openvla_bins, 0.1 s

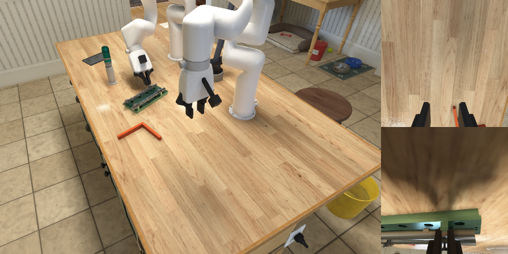R -225 -240 1363, 34 94 10, 81 -34 47, 6. L 15 -60 835, -1 75 66, -83 36 -43, 34. Camera 771, 0 -76 -66

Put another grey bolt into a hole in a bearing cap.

128 129 129 128 128 128 0 128 128 128 128 128 128 98
